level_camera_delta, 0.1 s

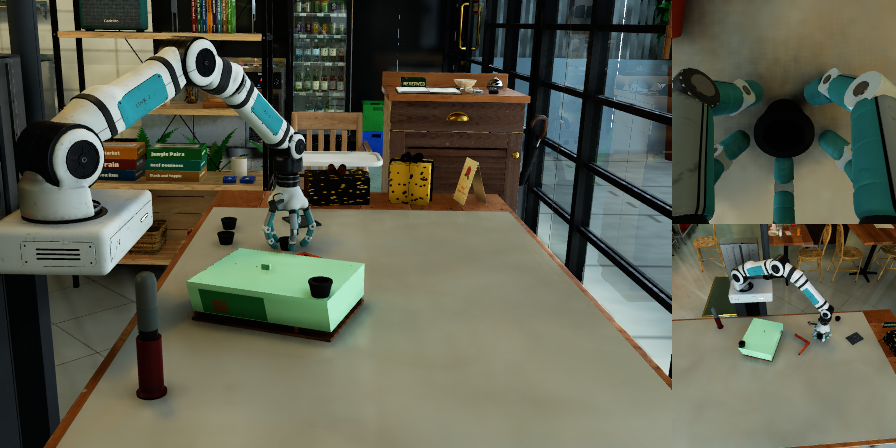R -117 551 1816, 0 100 0, -31 0 95, 62, tips 0 -39 146, 37 -12 147, 23 32 147, -23 32 147, -37 -12 147. Base. Camera 573, 0 27 96, 100 -2 0

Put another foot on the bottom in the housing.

R500500499500500500498t500500500i500500500m500500500r500500500l500500500 B500500500
